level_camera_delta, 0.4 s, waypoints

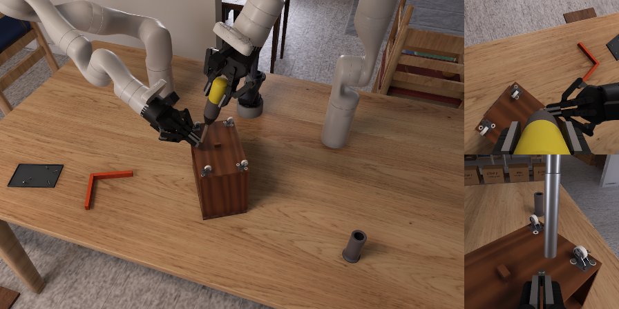R -105 739 788, 79 44 -43, -48 0 -88, 2. L -30 547 736, -43 89 -10, -74 -29 60, 37. Camera 967, 0 71 70, 100 -1 0

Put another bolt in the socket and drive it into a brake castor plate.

R500500500500500499499 L506500504504494505489
